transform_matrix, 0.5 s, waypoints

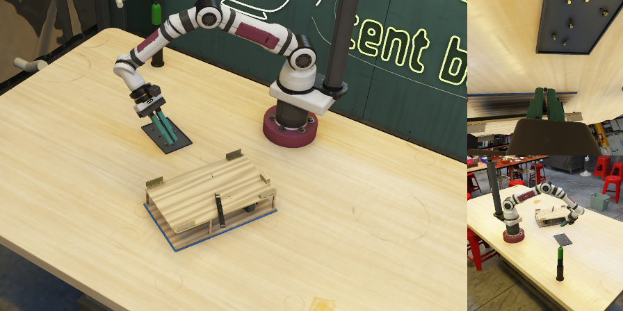R 315 -231 72, 2 65 -76, -94 28 21, 6. Camera 1498 624 1301, -66 -36 -66, -52 85 5
matrix: -0.347 -0.938 0.024 0.315 -0.705 0.278 0.653 -0.231 -0.619 0.209 -0.757 0.072; gripper: 0.006

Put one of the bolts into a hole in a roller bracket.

matrix: -0.424 -0.891 -0.166 0.410 -0.904 0.403 0.146 -0.176 -0.063 0.212 -0.975 0.101; gripper: 0.000
